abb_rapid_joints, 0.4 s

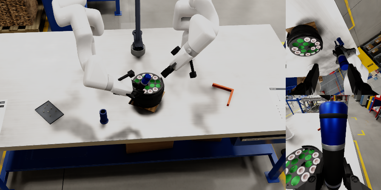R joints -14 21 28 109 66 64 -119, 562 -38 236, -8 91 -41, 100 7 -4, 34. L joints 5 5 6 98 36 73 52, 560 105 353, 0 -59 -81, 77 -52 38, 61. Camera 1558 -116 1337, -65 7 -75, 8 100 2
T_ROB_R: MoveAbsJ [-14.0,21.2,27.8,109.4,65.7,64.1,-119.3], vmax, fine, tool0;
T_ROB_R: g_MoveTo 34.3;
T_ROB_L: MoveAbsJ [5.1,5.5,5.9,97.7,36.4,72.8,51.6], vmax, fine, tool0;
T_ROB_L: g_MoveTo 61.0;

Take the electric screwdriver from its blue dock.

T_ROB_R: MoveAbsJ [-5.8,17.9,28.5,109.9,59.8,50.1,-109.3], vmax, fine, tool0;
T_ROB_R: g_MoveTo 0.0;
T_ROB_L: MoveAbsJ [5.5,5.3,6.2,98.8,36.6,71.5,51.3], vmax, fine, tool0;
T_ROB_L: g_MoveTo 61.6;
